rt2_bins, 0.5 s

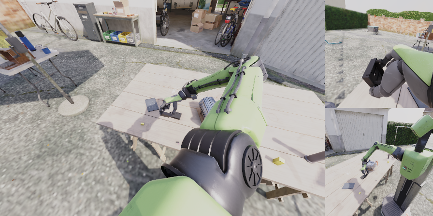R 356 -375 176, -10 55 -83, 78 56 28, 35, tips 15 13 124, 15 80 125, 6 45 63, -10 42 56. Base. Head -48 50. Camera 102 -58 716, 43 -48 -77, -74 -67 0

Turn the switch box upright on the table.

0 131 133 85 81 87 125 204 128 128 128 128 128 128 128 128 128 128 128 128 128 128 128 128 128
